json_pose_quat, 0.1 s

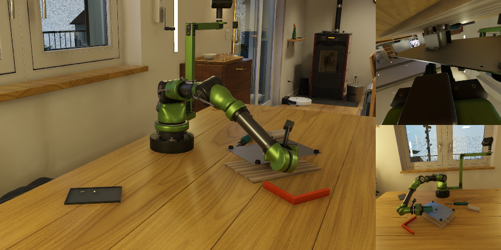R 430 -81 848, -30 94 -14, -95 -30 0, 17. Camera 716 -1305 1244, -43 87 -26, 90 45 1
{"arm": {"position": [0.430, -0.081, 0.848], "rotation": [0.387, -0.609, 0.446, 0.530], "gripper": 0.017}}

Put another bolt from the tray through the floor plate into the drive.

{"arm": {"position": [0.430, -0.081, 0.855], "rotation": [0.370, -0.630, 0.460, 0.505], "gripper": 0.020}}
